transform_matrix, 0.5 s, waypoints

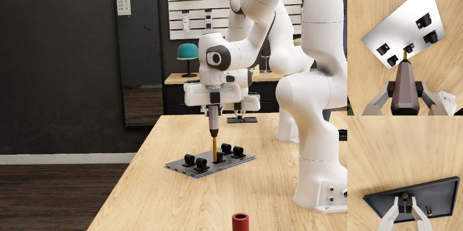R 283 -713 16, 0 1 -100, -97 24 0, 3. L 379 26 202, 0 -1 -100, -97 -24 1, 33. Camera 285 1829 600, 13 -97 -22, -99 -12 -5
right matrix: -0.236 -0.972 0.000 0.283 -0.972 0.236 0.006 -0.713 -0.006 0.002 -1.000 0.016; gripper: 0.003
left matrix: 0.241 -0.971 -0.004 0.379 -0.970 -0.241 -0.008 0.026 0.007 0.005 -1.000 0.202; gripper: 0.033

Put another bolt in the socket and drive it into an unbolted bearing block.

right matrix: -0.261 -0.965 -0.002 0.285 -0.965 0.261 -0.001 -0.711 0.001 0.002 -1.000 0.048; gripper: 0.000
left matrix: 0.241 -0.971 -0.002 0.378 -0.971 -0.241 -0.009 0.027 0.008 0.004 -1.000 0.197; gripper: 0.023
